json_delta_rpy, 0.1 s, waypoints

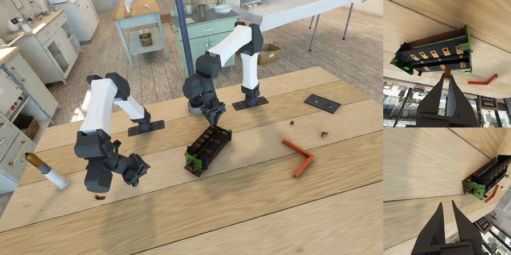R 395 -292 101, 0 57 -82, -45 73 51, 22. L 279 13 128, 51 9 -85, -17 99 1, 13. Camera 820 -148 682, -70 9 -70, 23 97 -11

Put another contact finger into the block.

{"right": {"position": {"x": 8.7, "y": -42.5, "z": -7.2}, "rotation": {"roll": -3.6, "pitch": -6.4, "yaw": 7.1}}, "left": {"position": {"x": 5.4, "y": 4.4, "z": -1.2}, "rotation": {"roll": -0.9, "pitch": 1.9, "yaw": 10.8}, "grip": 0.16}}
